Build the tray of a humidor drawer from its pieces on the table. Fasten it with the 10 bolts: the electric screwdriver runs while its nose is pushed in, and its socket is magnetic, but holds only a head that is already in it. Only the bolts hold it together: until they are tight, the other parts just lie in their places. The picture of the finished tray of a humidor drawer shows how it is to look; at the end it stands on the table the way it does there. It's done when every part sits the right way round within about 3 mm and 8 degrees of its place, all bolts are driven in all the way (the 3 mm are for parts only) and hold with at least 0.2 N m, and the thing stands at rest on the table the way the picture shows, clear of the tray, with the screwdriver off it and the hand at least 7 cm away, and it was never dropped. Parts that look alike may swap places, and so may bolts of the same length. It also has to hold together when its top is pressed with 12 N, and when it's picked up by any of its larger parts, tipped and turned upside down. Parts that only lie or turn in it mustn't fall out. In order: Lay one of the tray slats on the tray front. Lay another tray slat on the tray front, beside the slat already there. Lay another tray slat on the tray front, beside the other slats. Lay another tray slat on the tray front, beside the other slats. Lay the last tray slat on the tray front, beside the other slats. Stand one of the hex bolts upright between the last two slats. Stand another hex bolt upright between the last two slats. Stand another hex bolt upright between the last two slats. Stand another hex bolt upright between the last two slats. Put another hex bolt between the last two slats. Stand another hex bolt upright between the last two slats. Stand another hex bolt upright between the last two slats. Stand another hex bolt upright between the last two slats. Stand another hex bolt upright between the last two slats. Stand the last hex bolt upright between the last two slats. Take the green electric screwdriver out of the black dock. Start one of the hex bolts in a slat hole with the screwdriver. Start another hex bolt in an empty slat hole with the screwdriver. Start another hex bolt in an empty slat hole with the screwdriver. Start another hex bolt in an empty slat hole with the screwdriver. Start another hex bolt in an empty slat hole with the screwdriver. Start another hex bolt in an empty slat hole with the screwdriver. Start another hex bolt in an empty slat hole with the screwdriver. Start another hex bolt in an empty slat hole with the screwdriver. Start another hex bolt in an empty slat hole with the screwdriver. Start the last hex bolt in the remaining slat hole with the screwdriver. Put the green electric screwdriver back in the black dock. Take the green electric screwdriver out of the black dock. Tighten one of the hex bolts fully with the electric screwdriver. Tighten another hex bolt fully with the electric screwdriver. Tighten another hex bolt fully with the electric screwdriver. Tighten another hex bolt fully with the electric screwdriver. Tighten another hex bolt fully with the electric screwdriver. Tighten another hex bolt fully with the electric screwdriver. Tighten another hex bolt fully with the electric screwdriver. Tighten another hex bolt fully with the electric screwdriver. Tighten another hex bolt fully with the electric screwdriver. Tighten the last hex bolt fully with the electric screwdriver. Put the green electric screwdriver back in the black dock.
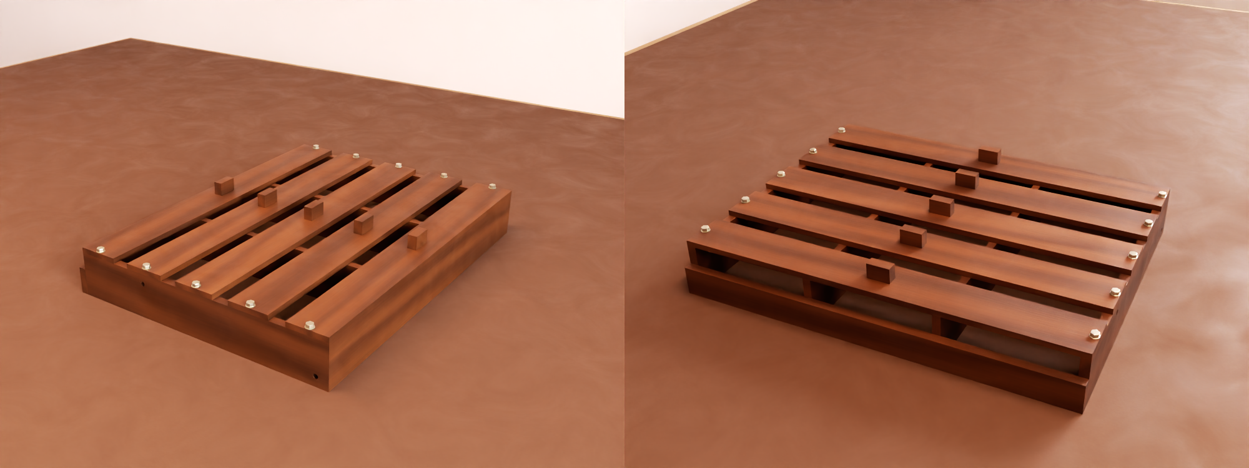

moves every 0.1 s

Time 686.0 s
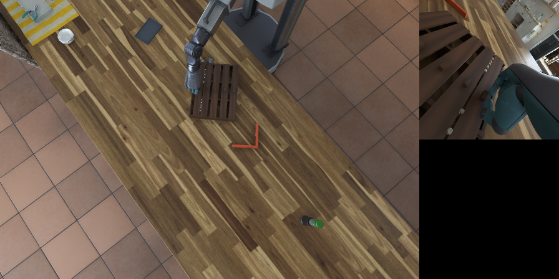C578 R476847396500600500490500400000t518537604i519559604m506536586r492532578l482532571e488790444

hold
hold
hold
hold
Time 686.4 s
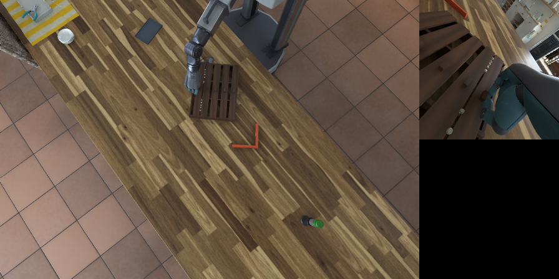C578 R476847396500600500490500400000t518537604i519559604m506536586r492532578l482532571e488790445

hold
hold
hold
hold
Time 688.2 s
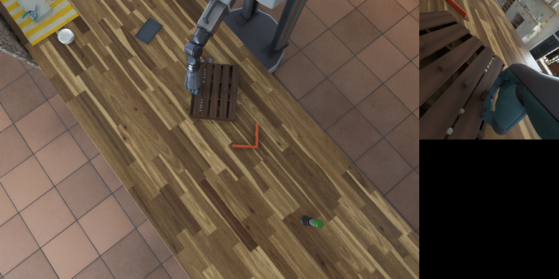C578 R476847396500600500490500400000t518537604i519559604m506536586r492532578l482532571e488790444

hold
hold
hold
hold
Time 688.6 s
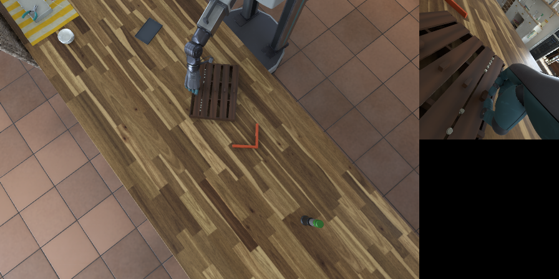C578 R476847396500600500490500400000t518537604i519559604m506536586r492532578l482532571e488790444

hold
hold
hold
hold
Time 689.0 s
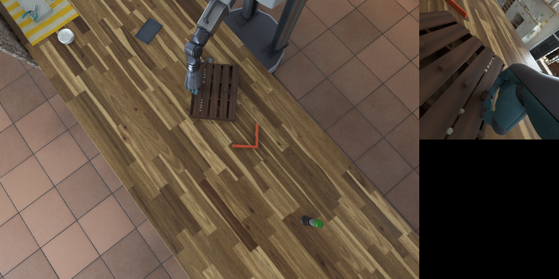C578 R476847396500600500490500400000t518537604i519559604m506536586r492532578l482532571e488790444

hold
hold
hold
hold
hold
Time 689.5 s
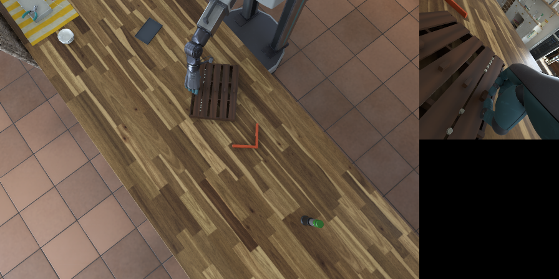C578 R476847396500600500490500400000t518537604i519559604m506536586r492532578l482532571e488790444

R500499501
hold
hold
R499500500
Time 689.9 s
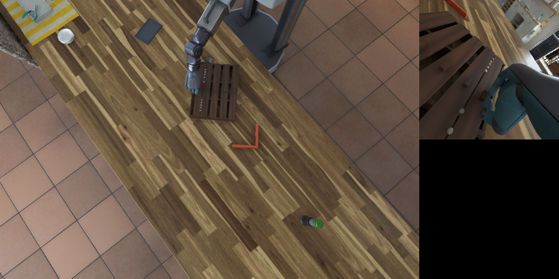C578 R477846397500600500490500400000t518537604i519559604m506536586r492532579l482532571e488789445

hold
hold
hold
hold
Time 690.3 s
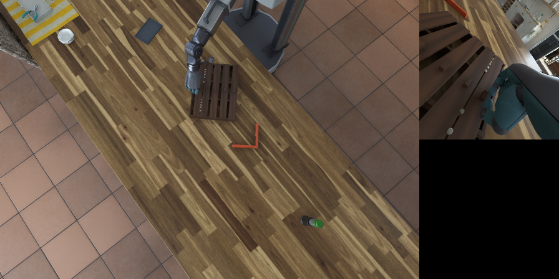C578 R477846396500600500490500400000t518537604i519559604m506536586r492532579l482532571e488789445

hold
hold
hold
hold
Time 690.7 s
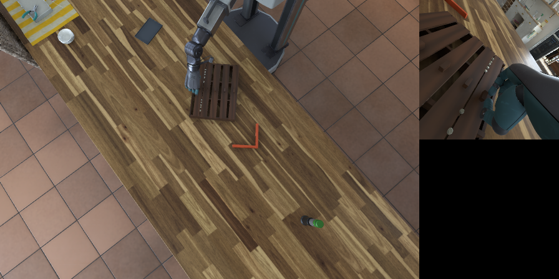C578 R477846396500600500490500400000t518537604i519559604m506536586r492532579l482532571e488789445

hold
hold
hold
hold
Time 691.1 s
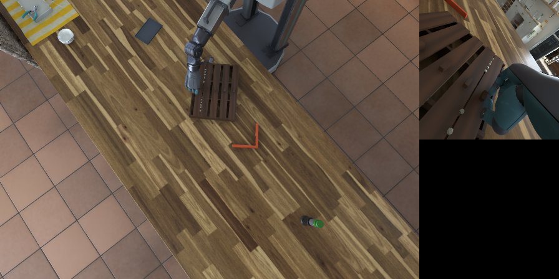C578 R477846396500600500490500400000t518537604i519559604m506536586r492532579l482532571e488789445

hold
hold
hold
hold
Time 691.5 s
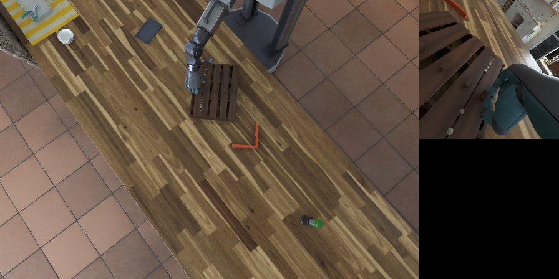C578 R477846396500600500490500400000t518537604i519559604m506536586r492532579l482532571e488789445

hold
hold
hold
hold
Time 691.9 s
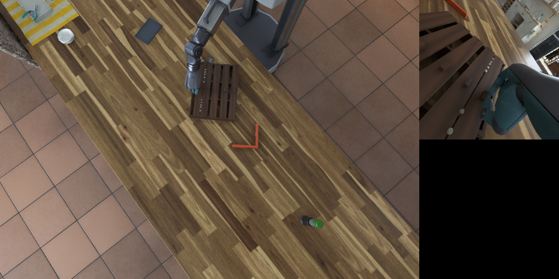C578 R477846396500600500490500400000t518537604i519559604m506536586r492532579l482532571e488789445

hold
hold
hold
hold
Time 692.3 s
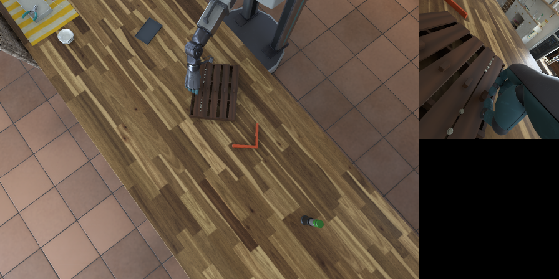C578 R477846396500600500490500400000t518537604i519559604m506536586r492532579l482532571e488789445

hold
hold
hold
hold
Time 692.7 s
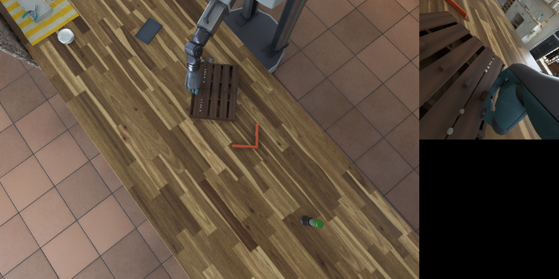C578 R477846396500600500490500400000t518537604i519559604m506536586r492532579l482532571e488789445

hold
hold
hold
hold
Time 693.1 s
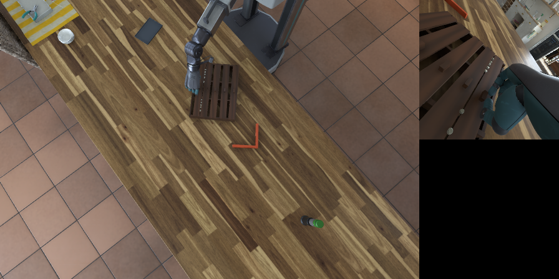C578 R477846396500600500490500400000t518537604i519559604m506536586r492532579l482532571e488789445

R499499500
R498496501
R498492501
R499487500
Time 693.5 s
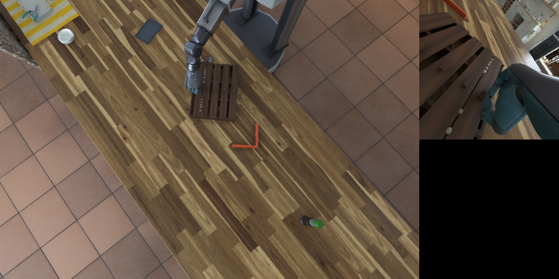C578 R476845397500600500490500400000t518537604i519559604m506536586r492532579l482532571e488788445

R499484500
R499481500
R499481500
R500485500
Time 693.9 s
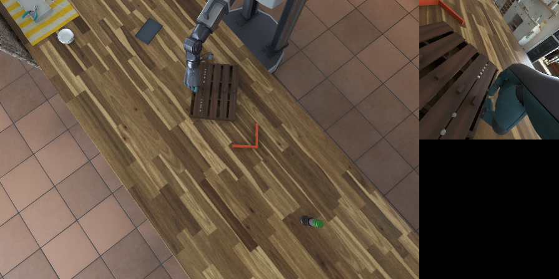C578 R476837396500600500490500400000t518537604i519559604m506536586r492532579l482532571e489782445

R500492500
hold
hold
hold
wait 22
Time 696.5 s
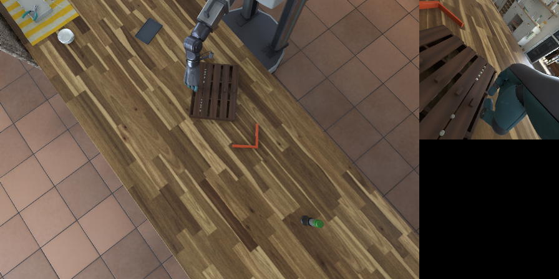C578 R477835396500600500490500400000t518537604i519559604m506536586r492532579l482532571e489780445

B500501500
B499505500
B498511500
B498516500
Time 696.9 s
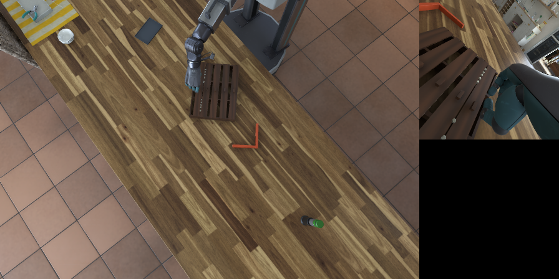C578 R479835394500600500490500400000t518537604i519559604m506536586r492532579l482532571e490780443

B498521500
B497526500
B496531500
B496535500
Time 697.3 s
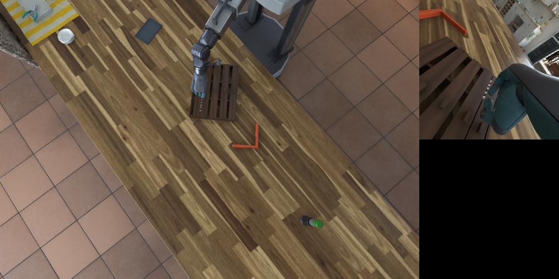C578 R487835386500600500490500400000t518537604i519559604m506536586r492532579l482532571e498780436

B495540500
B494544500
B494548500
B494551500
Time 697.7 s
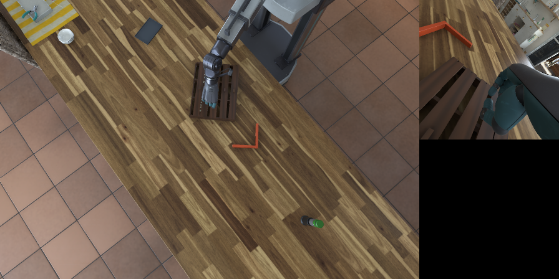C578 R501835372500600500490500400000t518537604i519559604m506536586r492532579l482532571e511780422

B494554499
B493556499
B493559500
B492561500
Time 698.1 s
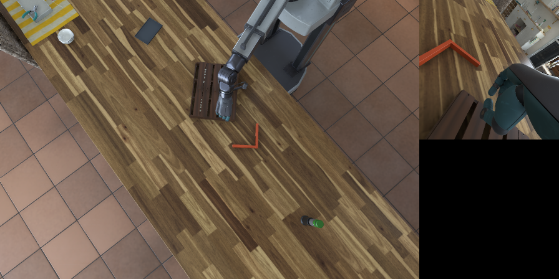C578 R518835355500600500490500400000t518537604i519559604m506536586r492532579l482532571e528780405

B492562500
B492563500
B493564500
B492565500
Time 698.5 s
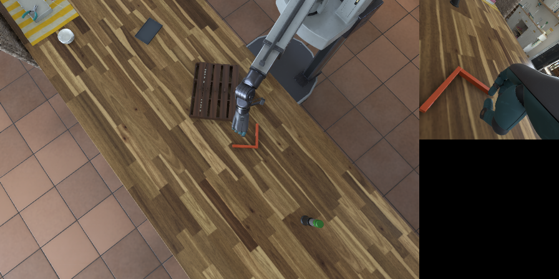C578 R537835335500600500490500400000t518537604i519559604m506536586r492532579l482532571e547780386

B492565500
B492563499
B493562499
B493560500
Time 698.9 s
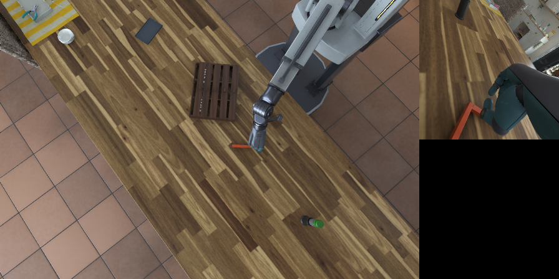C578 R556835316500600500490500400000t518537604i519559604m506536586r492532579l482532571e566780367

B493559500
B493556500
B493554500
B493550500
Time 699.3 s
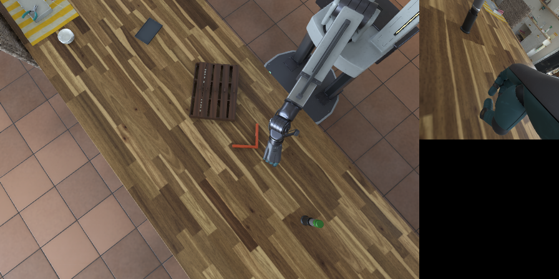C578 R573835299500600500490500400000t518537604i519559604m506536586r492532579l482532571e583780350

B494547500
B495543500
B496539500
B496535500
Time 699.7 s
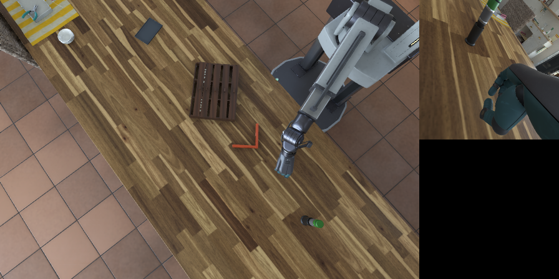C578 R586835287500600500490500400000t518537604i519559604m506536586r492532579l482532571e596780337

B496530500
B497525500
B497520500
B498515500
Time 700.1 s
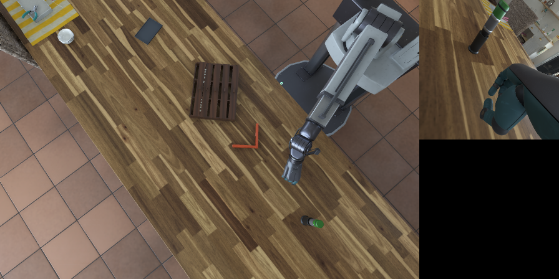C578 R593835280500600500490500400000t518537604i519559604m506536586r492532579l482532571e604780329

B499510500
hold
hold
hold
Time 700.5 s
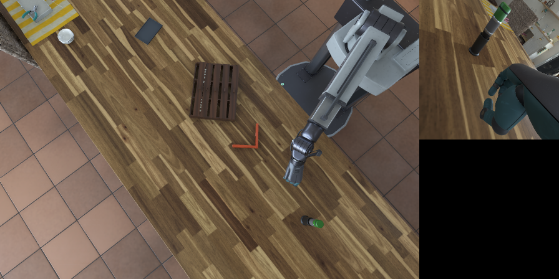C578 R594835278500600500490500400000t518537604i519559604m506536586r492532579l482532571e606780327

hold
hold
hold
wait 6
Rt501500500i500501500m500500501
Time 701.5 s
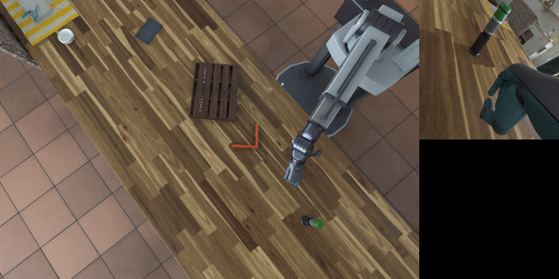C578 R594835278500600500490500400000t518537604i519559604m506536586r492532579l482532571e606780327

Rt516508503i500506502m499504506r499501502
Rt536521500i501515505m498516517r499505508l498504506
Rt544536489i501523505m498537525r496527526l493513514
Rt532546476i503518503m499547522r496542527l487531523
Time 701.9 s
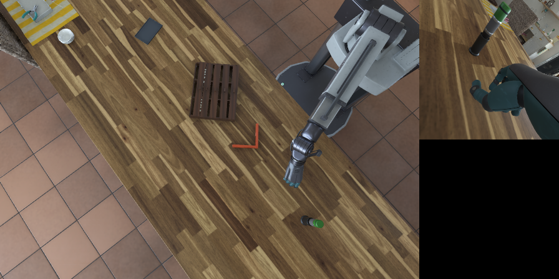C578 R594835278500600500490500400000t560562602i520578609m504561609r489547597l478540581e606780327

Rt515539474i503511502m500534512r497543519l489534519
Rt500525483i503508500r499529508l491526510
Rt498509493m501510501r500514503l493514502
Rt496504498r500507501l498508500
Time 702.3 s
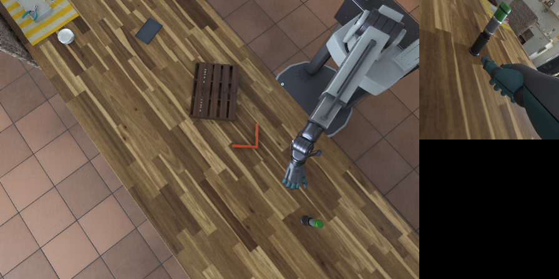C578 R594835278500600500490500400000t567594580i523588610m505590616r487584611l468573596e606780327

Rt497502500m500505500l499505500
hold
R500499500
R502494497501499502500
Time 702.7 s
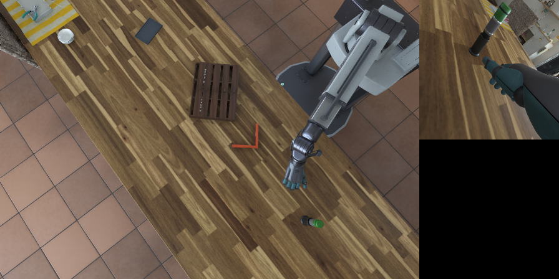C578 R594835278499600500490500400000t564596580i523589610m505593616r487586610l468576596e606780327

R505487493502498504500
R509480487504497507500
R512473482505497510500
R515467478505496513500
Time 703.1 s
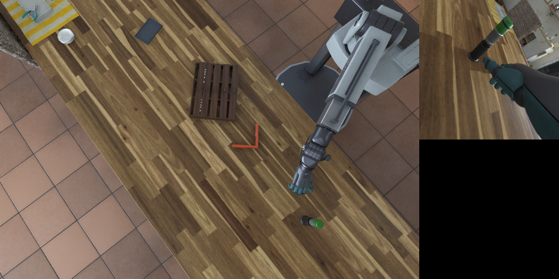C578 R598825272487599506494505400000t564596580i523589610m505593616r487586610l468576596e612772320

R518462476506496515500
R519460474505496516500
R520460472504496517500
R520461473503496518500
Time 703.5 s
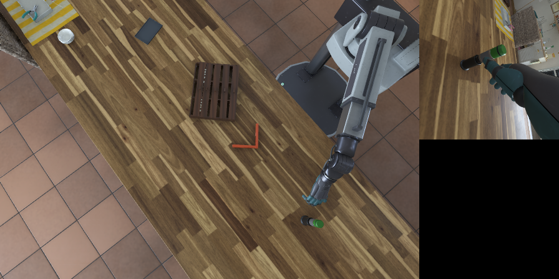C578 R606808261463592511498511401000t564596580i523589610m505593616r487586610l468576596e627759308

R521464472502496519500
R523470470501495521500
R525477466500495523500
R527489464499494525500
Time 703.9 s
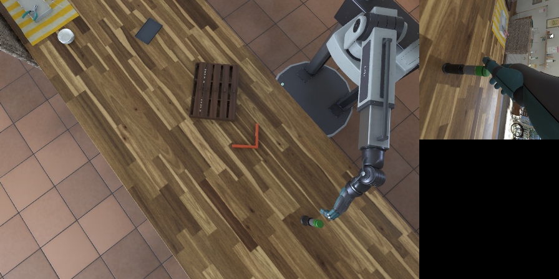C578 R616796247435576509501512401000t564596580i523589610m505593616r487586610l468576596e646752296

R527502464497494525500
R527516465495493524500
R527526465494493524500
R524532468494493521500
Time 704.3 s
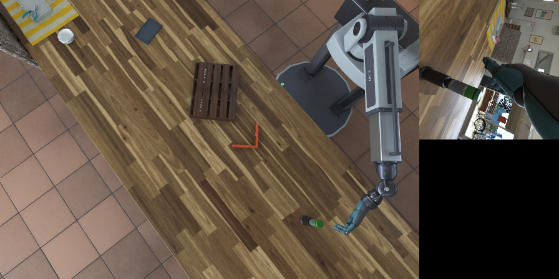C578 R627802232413549498506507400000t564596580i523589610m505593616r487586610l468576596e665767286

R520535471494493518500
R516533477494493515500
R513529482495494512500
R509521488496495508500
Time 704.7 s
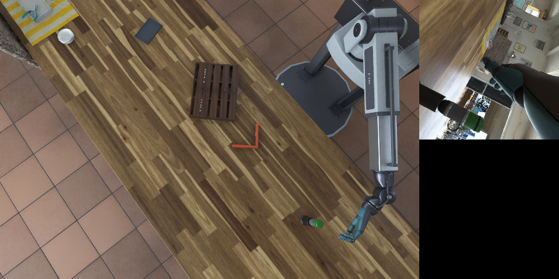C578 R634814222405530487514501401000t564596580i523589610m505593616r487586610l468576596e674788280

R505514492498497505500
R501507496
R499502499
hold
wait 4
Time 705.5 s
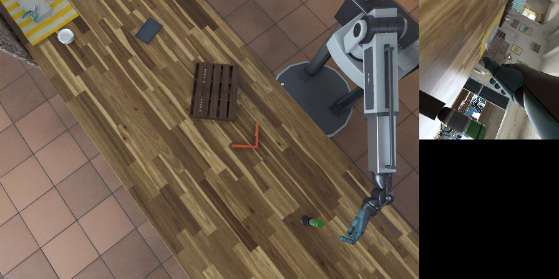C578 R635816220405527485515500401000t564596580i523589610m505593616r487586610l468576596e676793279

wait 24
R494501501
R489503501
R482505501
R477506501
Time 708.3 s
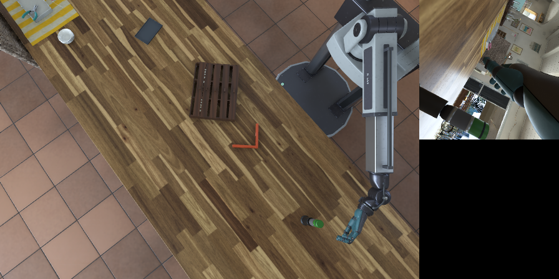C578 R631818220405527485515500401000t564596580i523589610m505593616r487586610l468576596e672794279

R474507502
R472507504
R473506505
R474506506
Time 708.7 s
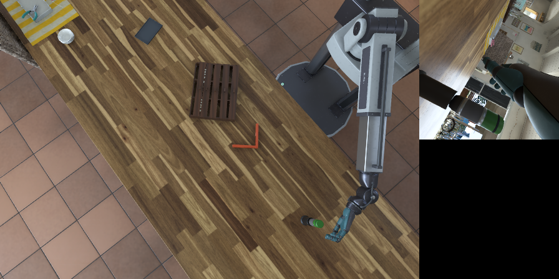C578 R620820222405527485515500401000t564596580i523589610m505593616r487586610l468576596e663796280

R475505507
R475505509
R475506510
R474507510
